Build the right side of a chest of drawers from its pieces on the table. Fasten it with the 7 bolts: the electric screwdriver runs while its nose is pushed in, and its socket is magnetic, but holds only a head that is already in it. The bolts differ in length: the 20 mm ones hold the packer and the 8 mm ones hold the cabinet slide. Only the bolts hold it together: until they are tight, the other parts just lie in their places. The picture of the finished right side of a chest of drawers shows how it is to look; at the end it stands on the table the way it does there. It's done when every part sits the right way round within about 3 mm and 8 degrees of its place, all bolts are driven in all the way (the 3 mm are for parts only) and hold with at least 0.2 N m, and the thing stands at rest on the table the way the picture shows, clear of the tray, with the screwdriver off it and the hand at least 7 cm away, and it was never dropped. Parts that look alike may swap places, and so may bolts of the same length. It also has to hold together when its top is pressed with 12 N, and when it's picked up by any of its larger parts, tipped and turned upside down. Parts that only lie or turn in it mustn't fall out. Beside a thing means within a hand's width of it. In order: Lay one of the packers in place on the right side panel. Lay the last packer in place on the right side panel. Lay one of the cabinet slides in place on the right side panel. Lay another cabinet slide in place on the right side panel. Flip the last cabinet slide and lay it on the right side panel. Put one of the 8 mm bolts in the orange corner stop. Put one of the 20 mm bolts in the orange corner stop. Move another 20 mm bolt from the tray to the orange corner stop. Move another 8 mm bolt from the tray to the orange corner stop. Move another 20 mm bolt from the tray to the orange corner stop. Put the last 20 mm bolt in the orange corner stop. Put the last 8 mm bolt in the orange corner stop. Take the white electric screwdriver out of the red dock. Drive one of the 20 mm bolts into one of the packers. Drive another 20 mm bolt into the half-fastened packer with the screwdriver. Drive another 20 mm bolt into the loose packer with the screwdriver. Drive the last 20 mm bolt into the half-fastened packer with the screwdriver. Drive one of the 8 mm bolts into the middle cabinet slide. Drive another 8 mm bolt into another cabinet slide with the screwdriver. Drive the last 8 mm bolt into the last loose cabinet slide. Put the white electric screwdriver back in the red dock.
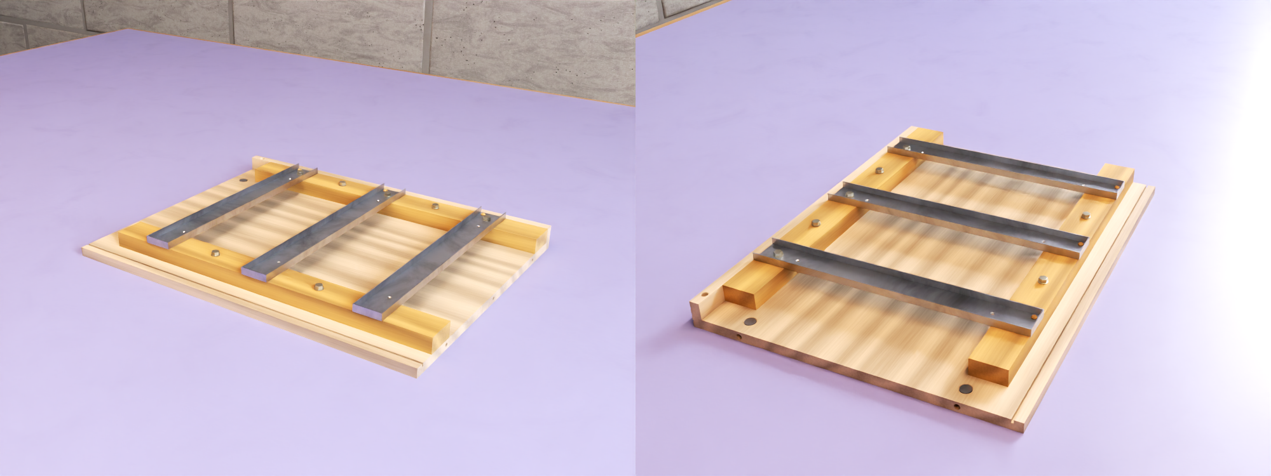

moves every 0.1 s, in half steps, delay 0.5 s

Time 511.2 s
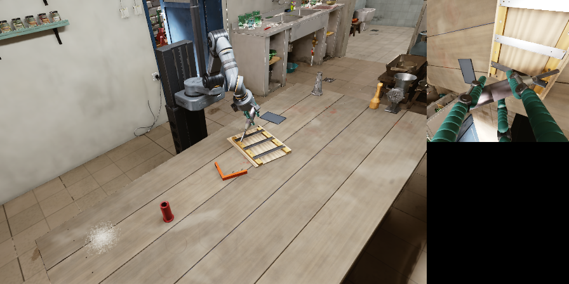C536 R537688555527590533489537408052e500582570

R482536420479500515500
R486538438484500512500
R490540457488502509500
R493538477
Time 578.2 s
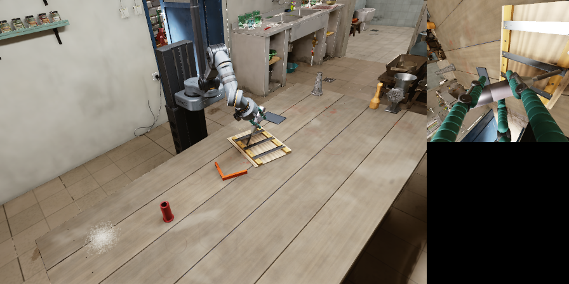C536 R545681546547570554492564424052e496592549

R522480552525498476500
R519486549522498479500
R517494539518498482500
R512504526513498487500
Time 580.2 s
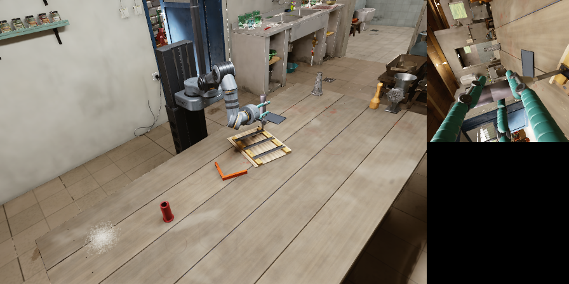C536 R556679572562521576527585454052e502609537

hold
R500502498
R500504498
R500504498
R500504500
hold
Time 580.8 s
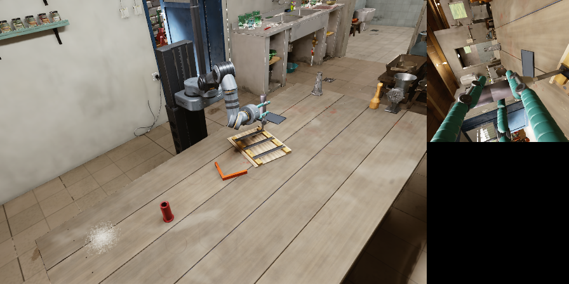C536 R556679572562521576527585454052e502609537

R500502502
hold
R499500504
R498502502
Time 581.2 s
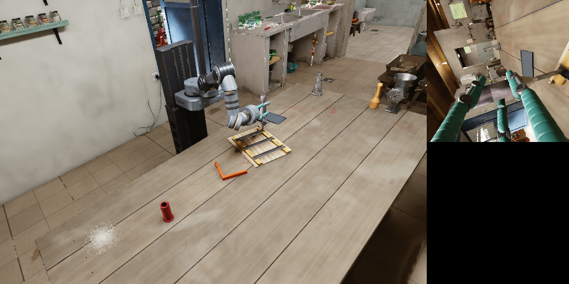C536 R556680571562521576527585454052e502610537

hold
R500504498
R500504498
R500498500
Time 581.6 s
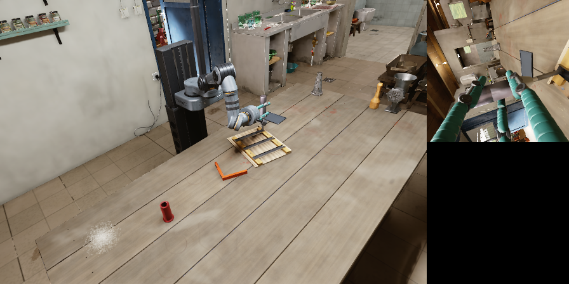C536 R556681572562521576527585454052e502611536

hold
hold
hold
hold
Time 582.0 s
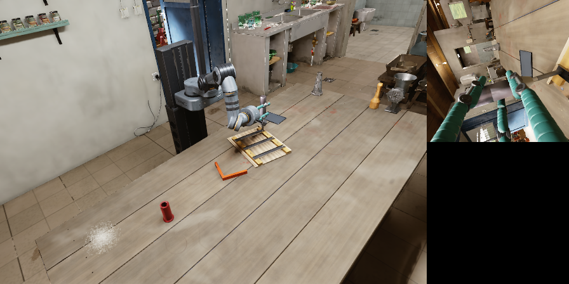C536 R556682572562521576527585454052e502612536

hold
hold
hold
R498500498
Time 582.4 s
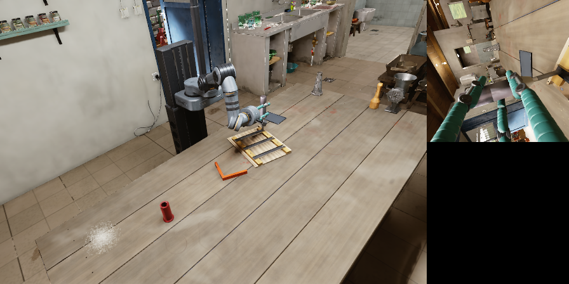C536 R556682572562521576527585454052e502611536

R499502496
R499504496
R500506498
R500508500
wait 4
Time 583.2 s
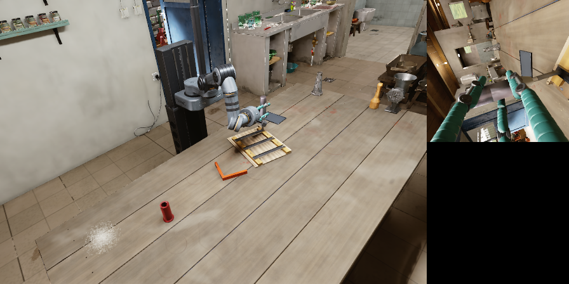C536 R556682571562521576527585455052e502612536

hold
R500504500
hold
R500506500
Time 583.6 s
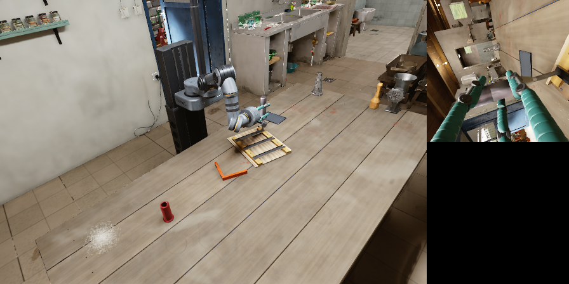C536 R556682571562521576527585455052e502613535

hold
hold
hold
hold
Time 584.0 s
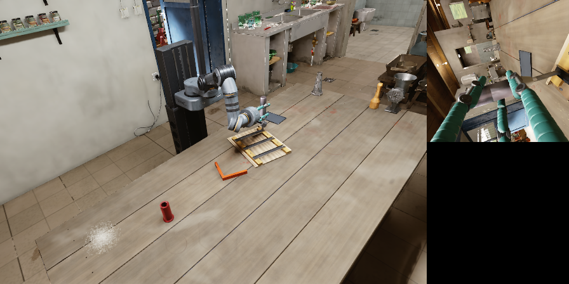C536 R556682571562521576527585455052e502613535

hold
hold
hold
R500504500
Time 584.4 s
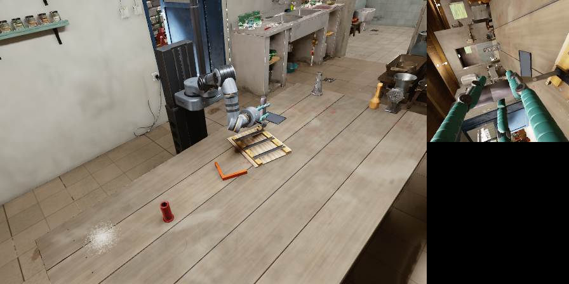C536 R556683571562521576527585455052e502613535

hold
R500506500
hold
hold
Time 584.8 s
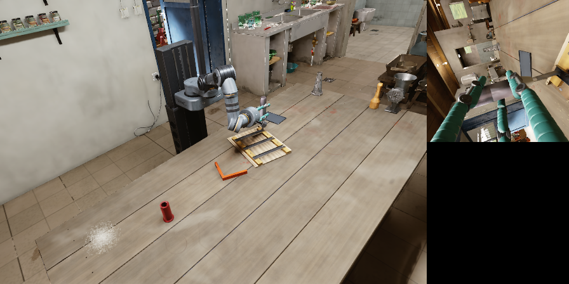C536 R556683571562521576527585455052e502613535

hold
hold
hold
hold
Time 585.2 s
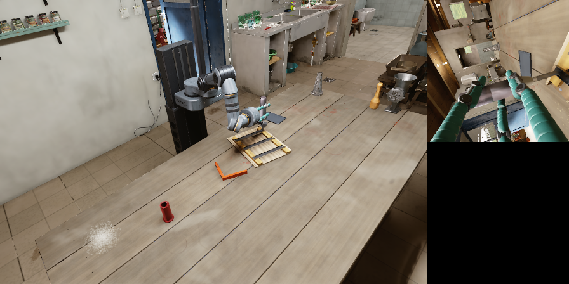C536 R556683571562521576527585455052e503613535

R500504500
hold
hold
R500504500
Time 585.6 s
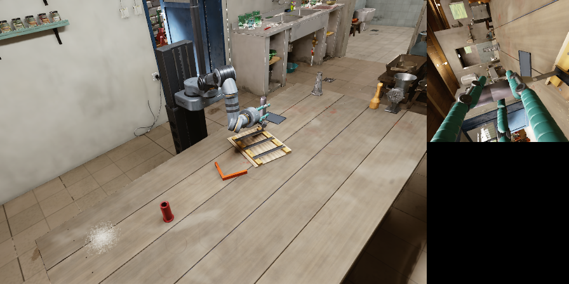C536 R556683571562521576527585455052e503613535

hold
R500506500
hold
hold
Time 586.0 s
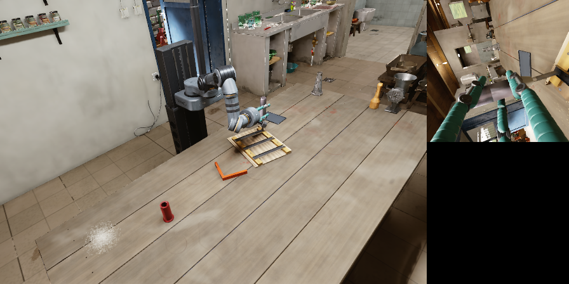C536 R556683571562521576527585455052e503613535

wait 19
R500504500
hold
hold
hold
hold
hold
hold
hold
hold
hold
hold
hold
hold
hold
hold
hold
hold
R500502500
R502500502
R503500503496498501500
R505498505495500503500
R506498509493500504500
R509498512491500506500
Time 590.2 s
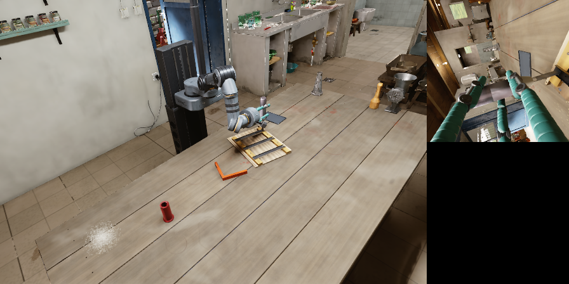C536 R556683571562521576527585455052e502613535

R514498515486500509500
R519500520482500512500
R522500524481500515500
R523502528479500515500
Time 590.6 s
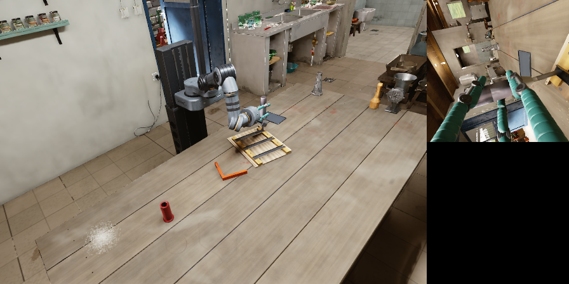C536 R557683572561524575525584453052e503610538

R523506528477500517500
R521508530478498519500
R521512530478498519500
R523512530477500517500
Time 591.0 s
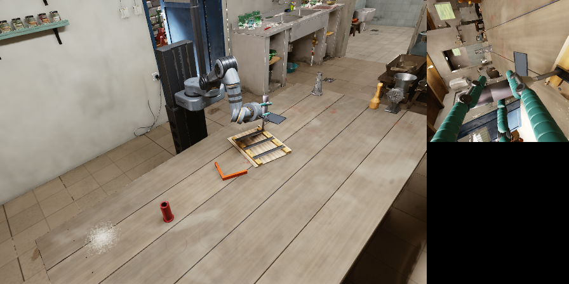C536 R560683576559537572518580443052e507601547

R518506525479500517500
R514498517485500514500
R506480509
R500462500
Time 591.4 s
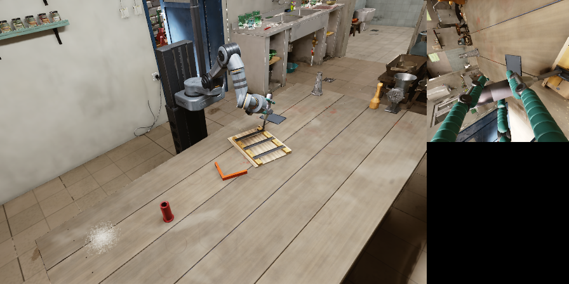C536 R565685582552557564507571430052e512591562

R492442494503498495500
R492430492507500494500
R493428485505504497500
R491434479502506502500
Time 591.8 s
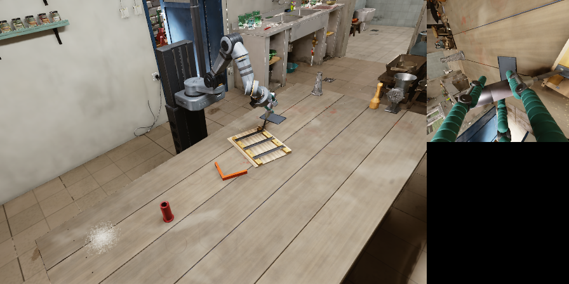C536 R569686587545570555500562421052e514585573

R486454464497514505500
R480476449494522510500
R473494432492528512500
R468506421490532512500
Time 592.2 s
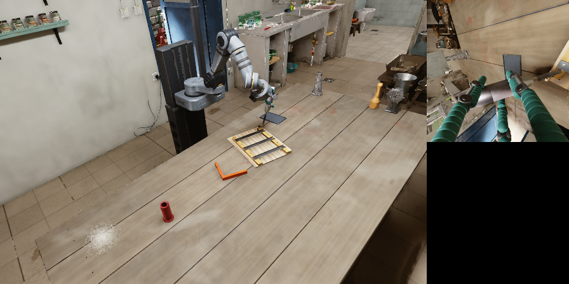C536 R568673586547568556501563423052e507580578

R464510414489534513500
R462510412489534513500
R459510409488534511500
R456508405488536509500
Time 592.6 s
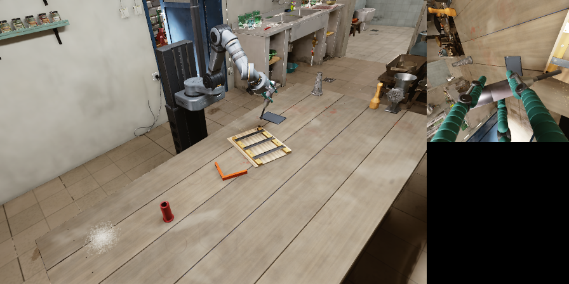C536 R565665577550573548487560421052e500577581

R454506404488536509500
R452506404489536507500
R448506403489536505500
R443504402489538505500
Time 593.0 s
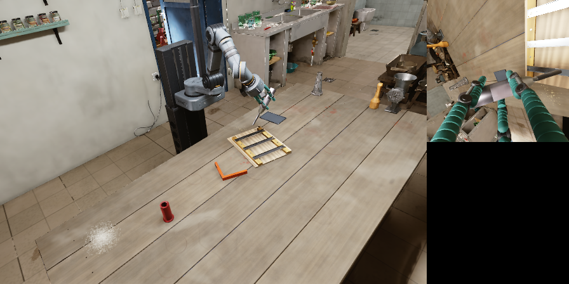C536 R558667560552579531465553423052e496576581

R441500402488538503500
R439498401488538501500
R435496400488536501500
R433494402487536499500
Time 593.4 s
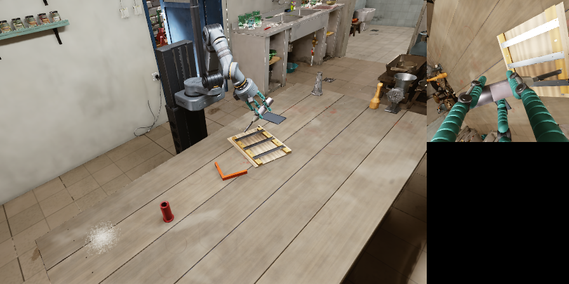C536 R546670537553585507440543433052e491576579

R430492405487538497500
R428490406487538497500
R426488406487536495500
R423488404486536493500
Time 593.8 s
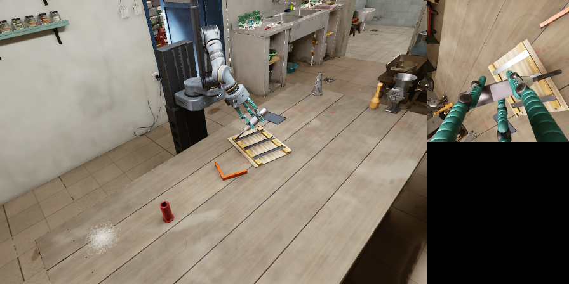C536 R533670515551585485422538450052e487577575

R420488407486536491500
R416486410486534491500
R413482415485534489500
R412480419485534489500
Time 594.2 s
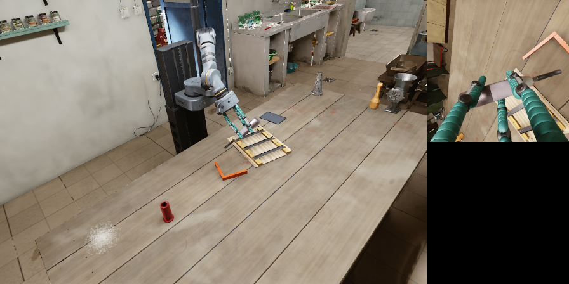C536 R520669497547582467413536467052e483578571

R411480424483534487500
R411480424482534485500
R410480426482532485500
R407480431482530485500
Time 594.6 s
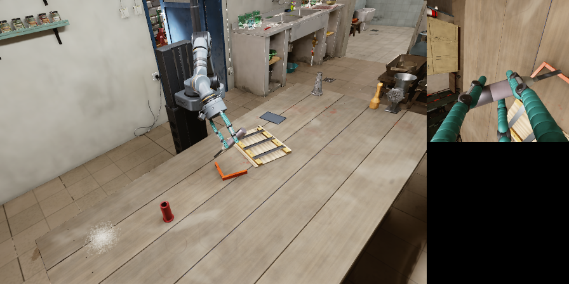C536 R500667474540574446409541490052e476581563

R406480435480530484500
R404480437480530482500
R406482439479528480500
R405484441479528480500
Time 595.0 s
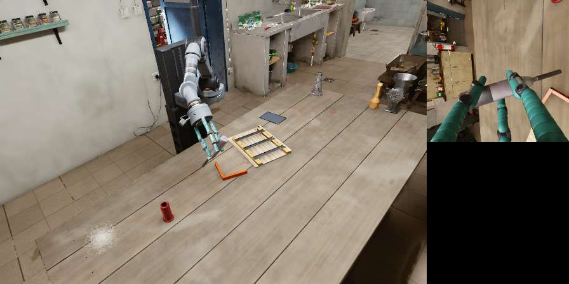C536 R480663457531563429414550507052e469585557

R404486448479528480500
R407484451477526481500
R412486456477522481500
R419490461479520480500
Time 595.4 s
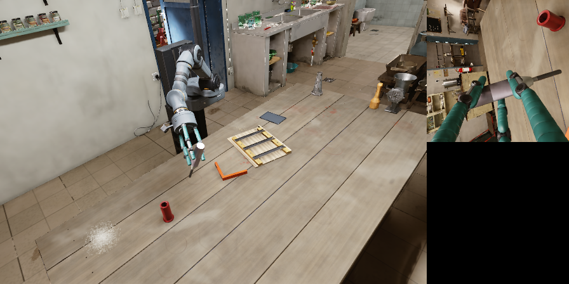C536 R459660443521549416424562518052e461593550

R436492469482516484500
R456492477487512489500
R479492486490508494500
R493492495
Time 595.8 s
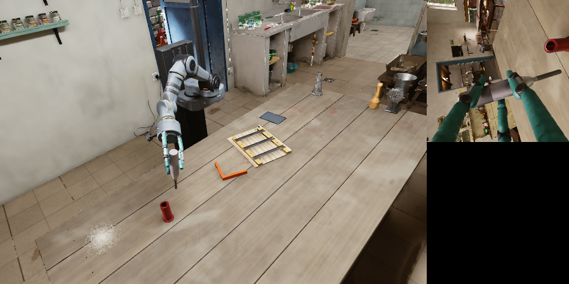C536 R439658432510533406438576521052e453603544

R500494500
hold
hold
hold
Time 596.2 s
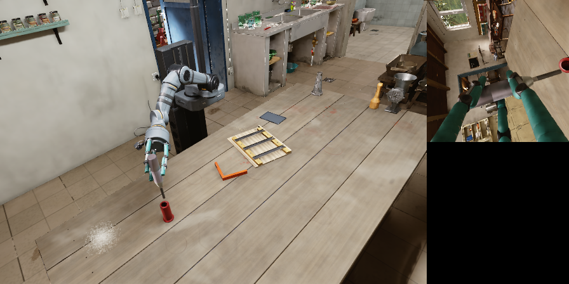C536 R426658425502522403449584518052e448609541

hold
hold
hold
R500498500
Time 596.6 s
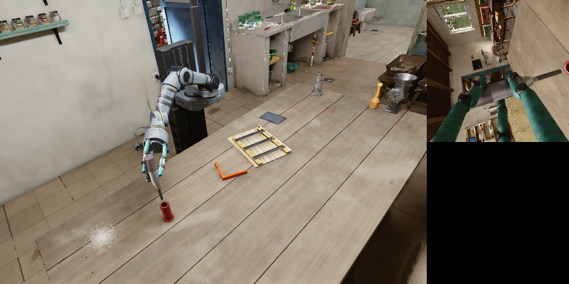C536 R425657425502521402449584517052e448610541

R500502500
R500510500
R500522502
R500534502
R500540502
R500542502500500498500
R500540502
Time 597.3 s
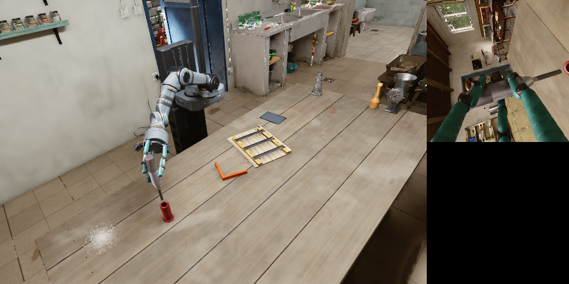C536 R425658425502521402449584517052e448610540

R500538502
R500534502
R500530502
R498526502
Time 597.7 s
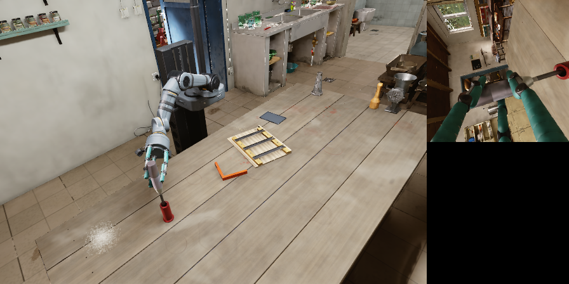C536 R425667425502521402450585517052e447616538

R498522502
R500520500
R500514500
hold
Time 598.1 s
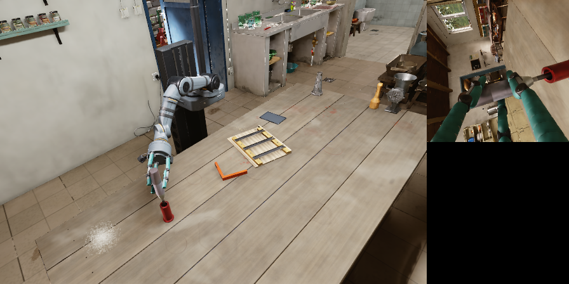C536 R425675425502521402450585517052e446622537

hold
R500498502
hold
hold
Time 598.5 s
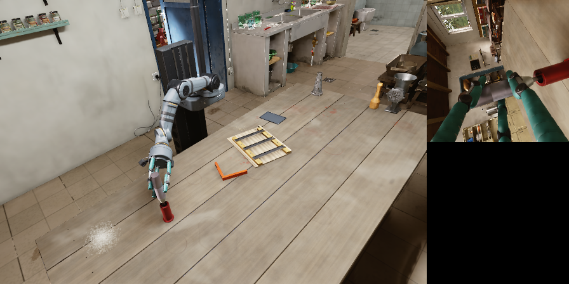C536 R425680425502521402450585517052e445625536

hold
hold
hold
R498498500
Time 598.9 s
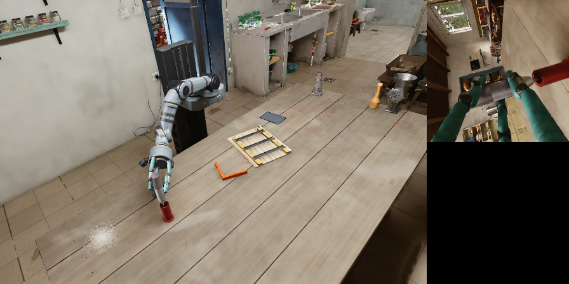C536 R425680425502521402450585517052e445625536

R498502500
R500508500
R500510500
R500508502
R500508502
R500510502
R500510500
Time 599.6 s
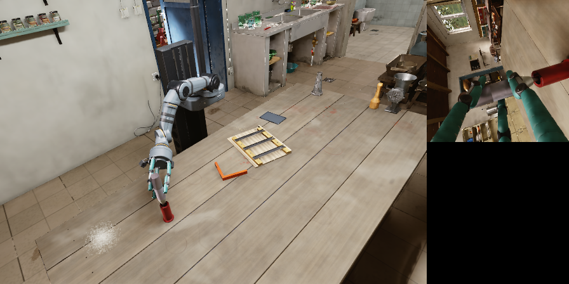C536 R425681425502521402450585517052e445626535

R500510500
R500508502
R500508502
R500508500
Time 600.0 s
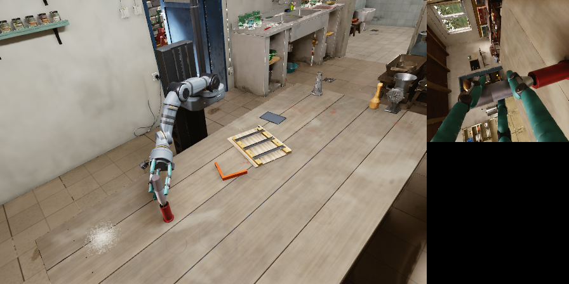C536 R425684425502521402450585517052e445628535

R500508500
R500498500
hold
hold
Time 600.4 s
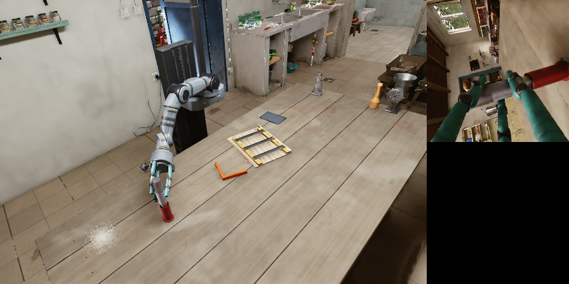C536 R425686425502521402450585517052e445630534

hold
hold
hold
hold
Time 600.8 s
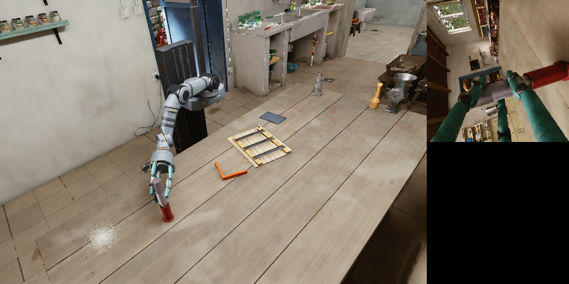C536 R425686425502521402450585517052e445630534

R498500500500500500526
hold
hold
hold
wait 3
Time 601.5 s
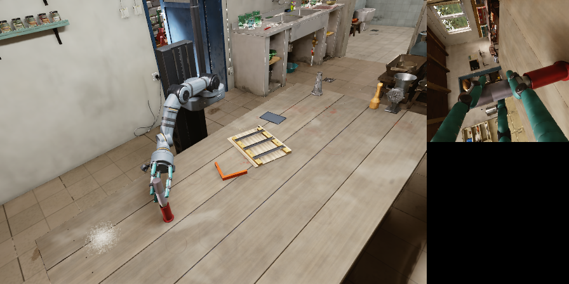C536 R425686425502521402450585517058e444630534

hold
R498500500
R497500503
R497500505
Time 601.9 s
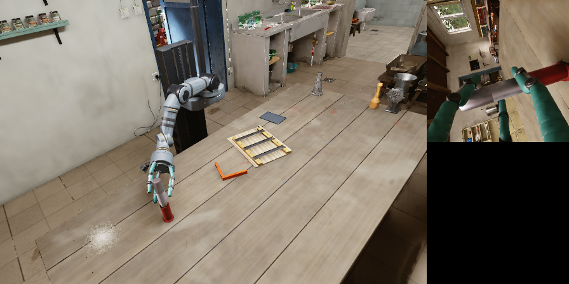C536 R425686425502521402450585517078e444630534

R499500515
R500500527
R497500542
R497500552
R498498556
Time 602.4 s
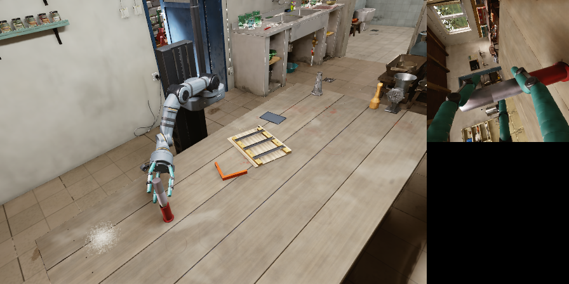C536 R424686426502521402450585517078e444630535

R499496560
R498492564
R498492566
R501492557
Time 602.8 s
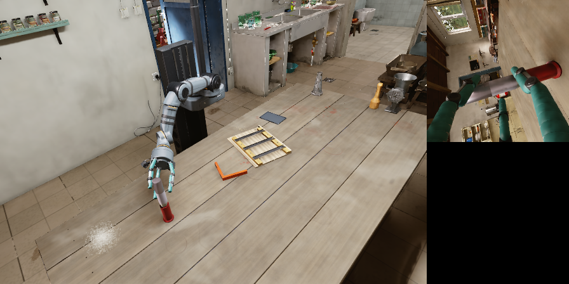C536 R424686434502521402450585517078e444627539

R500494547
R500498529
R499498513
R501500504
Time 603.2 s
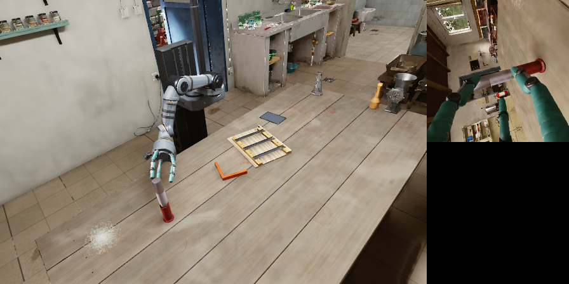C536 R424685448502521402450585517078e443621547

hold
hold
hold
hold
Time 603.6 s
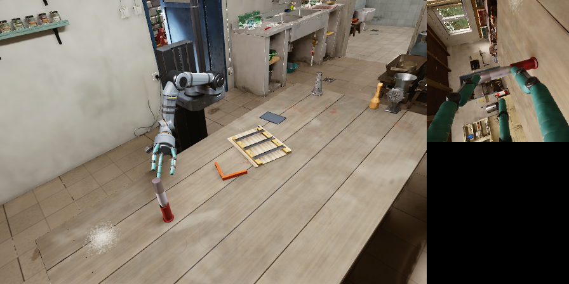C536 R424684455502521402450585517078e443619551

hold
hold
hold
hold
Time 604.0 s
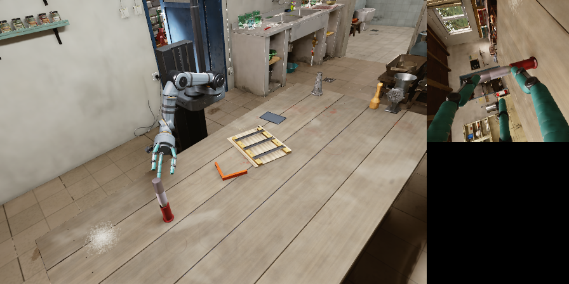C536 R424684455502521402450585517078e443619551

hold
hold
hold
hold
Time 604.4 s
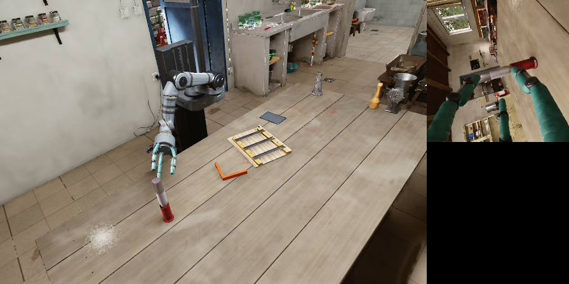C536 R424684455502521402450585517078e443619551

done
